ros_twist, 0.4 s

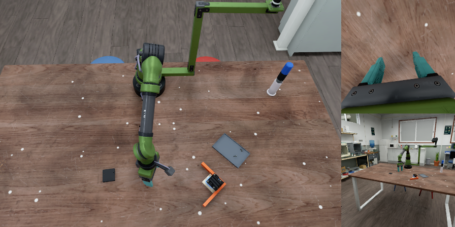R 503 16 86, 7 7 -99, 95 -32 5, 70. Camera 773 56 1013, -51 4 -86, 4 100 2

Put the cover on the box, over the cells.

twist: {linear: {x: -0.032, y: -0.215, z: -0.020}, angular: {x: -0.10, y: 0.06, z: 0.46}}
gripper: {position: 0.070}
